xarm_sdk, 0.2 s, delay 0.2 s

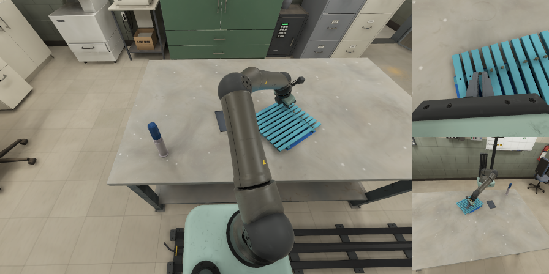R 656 -311 46, 20 -50 -84, -93 -36 -1, 6. Base. Camera 5 149 673, 57 -1 -82, -2 -100 0
arm.set_servo_cartesian([656.1, -311.3, 46.0, -179.6, -32.9, -68.8])
arm.set_gripper_position(46)
base.move(0.0, 0.0, 0.0)

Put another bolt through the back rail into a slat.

arm.set_servo_cartesian([655.1, -312.5, 42.5, -179.6, -32.9, -68.8])
arm.set_gripper_position(0)
